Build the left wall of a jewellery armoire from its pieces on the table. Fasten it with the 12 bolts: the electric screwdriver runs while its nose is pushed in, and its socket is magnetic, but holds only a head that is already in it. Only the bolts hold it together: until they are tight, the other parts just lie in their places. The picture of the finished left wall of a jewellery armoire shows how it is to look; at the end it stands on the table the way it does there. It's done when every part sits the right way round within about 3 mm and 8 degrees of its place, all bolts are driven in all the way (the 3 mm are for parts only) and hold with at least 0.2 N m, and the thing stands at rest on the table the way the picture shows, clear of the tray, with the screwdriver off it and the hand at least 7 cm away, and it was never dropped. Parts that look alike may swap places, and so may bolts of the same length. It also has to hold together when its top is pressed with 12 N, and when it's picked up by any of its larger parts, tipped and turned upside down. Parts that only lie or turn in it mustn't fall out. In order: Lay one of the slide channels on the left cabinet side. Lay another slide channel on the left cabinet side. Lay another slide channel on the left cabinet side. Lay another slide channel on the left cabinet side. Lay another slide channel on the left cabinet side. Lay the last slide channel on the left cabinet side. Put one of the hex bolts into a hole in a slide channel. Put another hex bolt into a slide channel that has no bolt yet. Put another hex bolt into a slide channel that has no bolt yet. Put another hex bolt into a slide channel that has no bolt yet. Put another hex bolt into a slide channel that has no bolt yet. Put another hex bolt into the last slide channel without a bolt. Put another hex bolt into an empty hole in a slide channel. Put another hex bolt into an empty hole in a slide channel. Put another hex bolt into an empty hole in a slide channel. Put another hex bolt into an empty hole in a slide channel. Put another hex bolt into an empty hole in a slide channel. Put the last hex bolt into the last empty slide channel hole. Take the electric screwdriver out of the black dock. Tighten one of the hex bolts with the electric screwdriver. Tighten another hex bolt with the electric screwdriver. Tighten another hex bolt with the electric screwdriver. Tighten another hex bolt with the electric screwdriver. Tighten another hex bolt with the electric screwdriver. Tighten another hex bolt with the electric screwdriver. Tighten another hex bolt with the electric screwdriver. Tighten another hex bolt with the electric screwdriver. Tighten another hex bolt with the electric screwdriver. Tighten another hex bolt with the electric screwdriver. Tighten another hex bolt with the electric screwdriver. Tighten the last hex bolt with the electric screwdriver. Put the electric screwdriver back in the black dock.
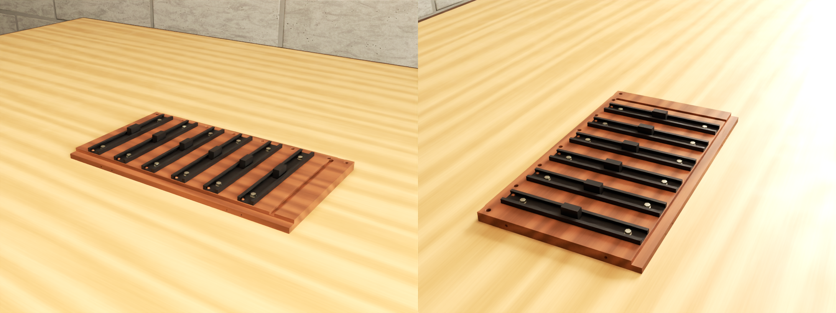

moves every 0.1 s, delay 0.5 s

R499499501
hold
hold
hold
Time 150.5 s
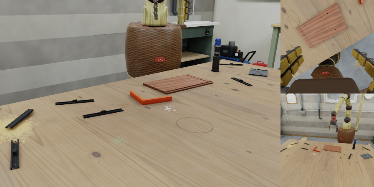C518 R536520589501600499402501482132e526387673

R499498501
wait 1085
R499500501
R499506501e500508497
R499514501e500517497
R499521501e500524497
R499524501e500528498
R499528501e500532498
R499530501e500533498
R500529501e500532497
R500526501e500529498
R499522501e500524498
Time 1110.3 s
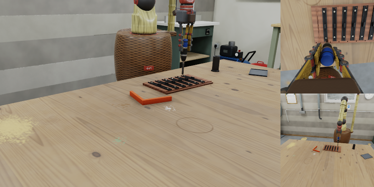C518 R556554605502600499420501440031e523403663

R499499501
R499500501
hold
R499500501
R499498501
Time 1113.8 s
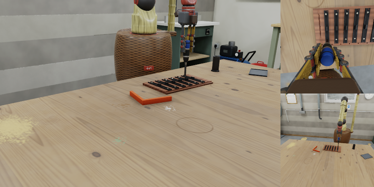C518 R559555604503600498420501440031e524404662

R499502501
hold
R499502501
R498502501
R499502501
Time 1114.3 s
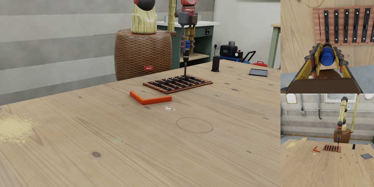C518 R559556604503600498420501440031e525404661

R499502501
R499502502500500500500
hold
R498502501
hold
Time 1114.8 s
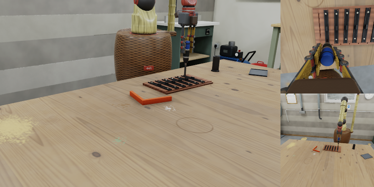C518 R559556604502600498420501440031e525405661

hold
R499502502
hold
hold
hold
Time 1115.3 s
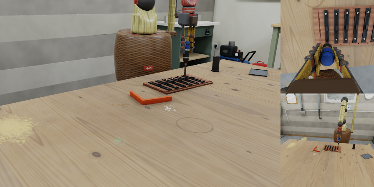C518 R559557604502600498420501440031e525405660

hold
hold
R499502501
hold
R499502501
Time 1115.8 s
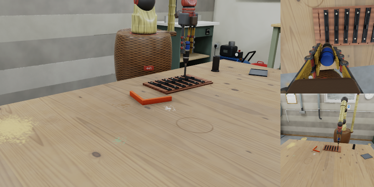C518 R559557604502600498420501440031e525405660

hold
R498502502
hold
R498502502
hold
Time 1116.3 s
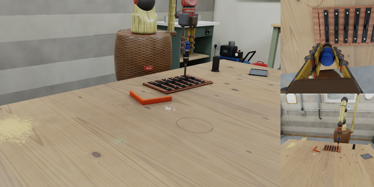C518 R559557604502600498420501440031e526405660

R499503501
hold
hold
hold
hold
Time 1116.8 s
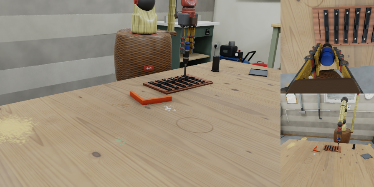C518 R559557604502600498420501440031e525405660

hold
hold
hold
hold
hold
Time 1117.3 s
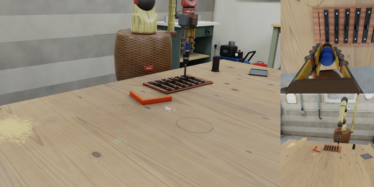C518 R559558604502600498420501440031e526405660

hold
hold
hold
hold
hold
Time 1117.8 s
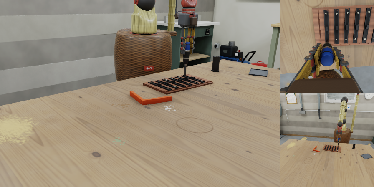C518 R559558604502600498420501440031e526405660

hold
hold
hold
hold
hold
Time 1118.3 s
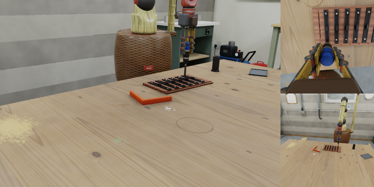C518 R559558604502600498420501440031e526405660

hold
hold
hold
hold
hold
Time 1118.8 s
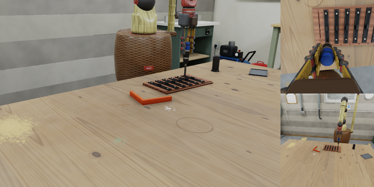C518 R559558604502600498420501440031e526405660

hold
hold
hold
hold
hold
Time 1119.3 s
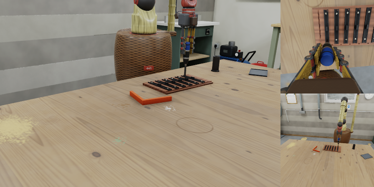C518 R559558604502600498420501440031e526405660

hold
hold
hold
hold
hold
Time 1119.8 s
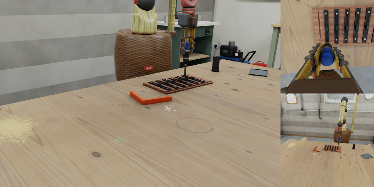C518 R559558604502600498420501440031e526405660

hold
hold
hold
hold
hold
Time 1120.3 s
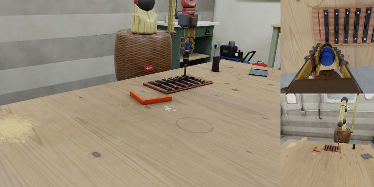C518 R559558604502600498420501440031e526405660

hold
hold
hold
hold
R497501501500500499500
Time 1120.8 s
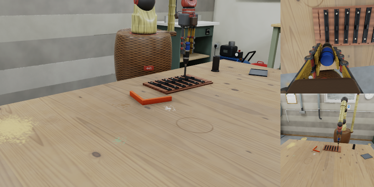C518 R559558604502600498420501440031e526405660

R496500500501500498500
R493499498503500497500
R491499496504500495500
R487500494506501493500
R485500492507501492500
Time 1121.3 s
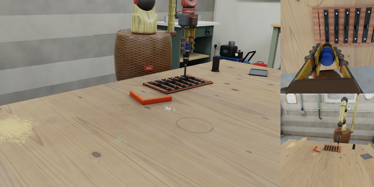C518 R559558604502600498420501440031e525405660

R484502491507500491500
R484502491507500491500
R484502491506500492500
R486502491506500493500
R490499494504500496500
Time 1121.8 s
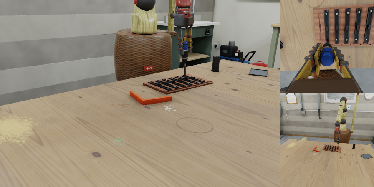C518 R555557601514599507421515441031e520406655

R495494498501500499500
R500489501497500503500
R504486502494500507500
R505487502492500510500
R504490500491500512500
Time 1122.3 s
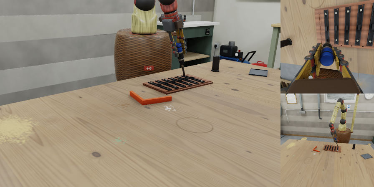C518 R548559596531593521426538445031e515411644

R503494498491500513500
R503496498491500513500
R503497498492500510500
R502498500494500507500
R500498500497500504500
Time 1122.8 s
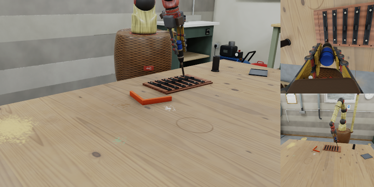C518 R549554596521597512422524442031e518406654

hold
hold
R499498501
hold
hold
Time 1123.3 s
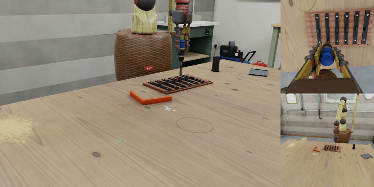C518 R551554595503600499420501440031e522404658

hold
hold
hold
hold
hold
hold
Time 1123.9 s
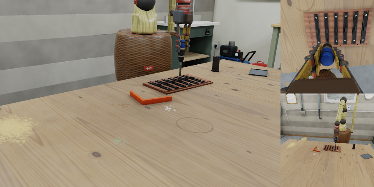C518 R551554595502600499420501440031e522404658

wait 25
R499499502
R499500503
R499501503
R499502502
R499501502500500499500
R498500503
R497498503
R496498503
R496498503
R496498503
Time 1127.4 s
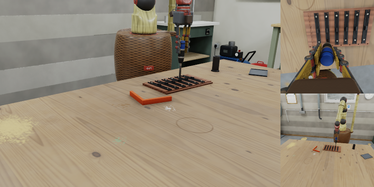C518 R551555596502600499420501440031e522405657

R496499503
R496499502
hold
R498499501
R499499501
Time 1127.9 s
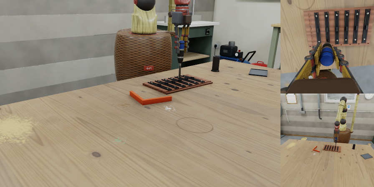C518 R550555597503600498420502440031e521404659

R500499501
R500500501
hold
R499501501
hold
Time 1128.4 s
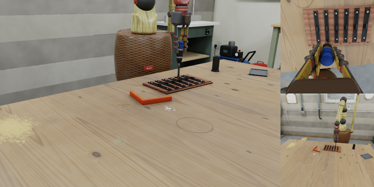C518 R549555597503600499420501440031e521405659

R499502501
R499502501
R499503501
hold
R499502501
R499501502
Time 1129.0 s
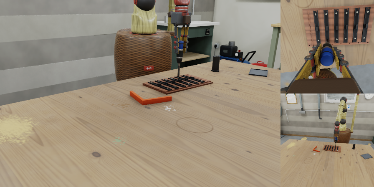C518 R549556597502600498420501440031e522405658

R499502502
hold
R499502501
hold
R499502501
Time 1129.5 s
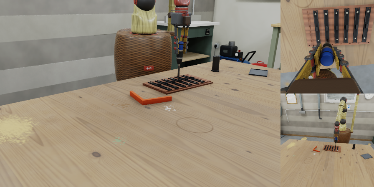C518 R550556597502600499420501440031e522405658

hold
hold
R499502501
hold
R499502501
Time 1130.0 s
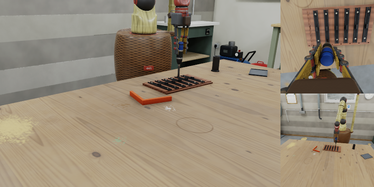C518 R550557597502600499420501440031e522405658

hold
hold
R499502501
hold
R499502501
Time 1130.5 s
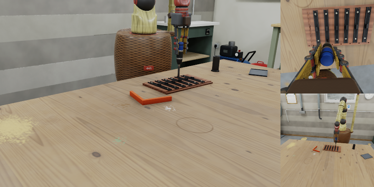C518 R550557597502600499420501440031e522405657

hold
hold
R499502501
hold
R499502501
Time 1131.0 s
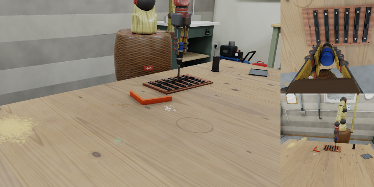C518 R550557597502600499420501440031e522405657

hold
R499502501
hold
hold
hold
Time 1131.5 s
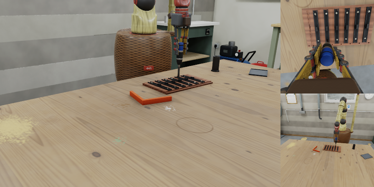C518 R550557597502600499420501440031e522406657

hold
hold
hold
hold
hold
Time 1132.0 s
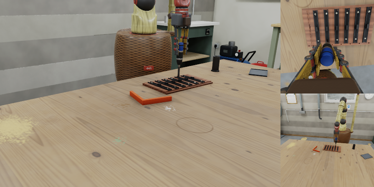C518 R550558597502600499420501440031e522406657

hold
hold
R498501501500500499500
R496500500501500498500
R494500498502500496500
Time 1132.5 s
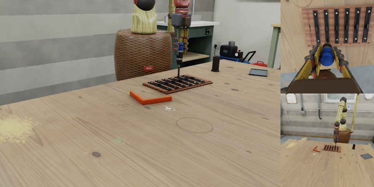C518 R550558597502600499420501440031e522406657

R491499496504500495500
R488499493505500493500
R485500491507500491500
R484502491507500491500
R484502491507500491500
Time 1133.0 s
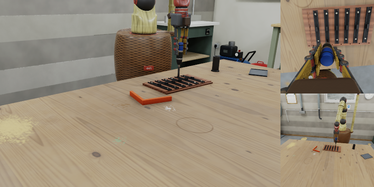C518 R549557597504600500420504440031e521406656

R485502492506501491500
R486502493506501492500
R490499495504500495500
R495494499
R500489501497500504500
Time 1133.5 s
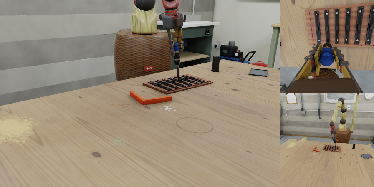C518 R543558592522597514423526441031e514410646

R504486502494500508500
R505487501492500510500
R504491500491500512500
R504494498491500513500
R504496498491500513500
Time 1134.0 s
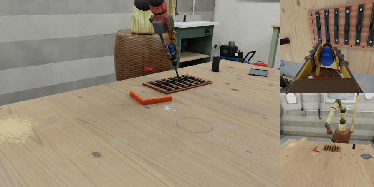C518 R538558589532592521426538445031e511411642

R503497499492500510500
R501497500494500507500
R500497500497500504500
hold
hold
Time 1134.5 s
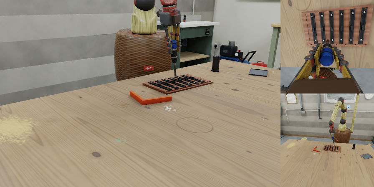C518 R541554589512599506421513441031e517406653

hold
hold
hold
hold
hold
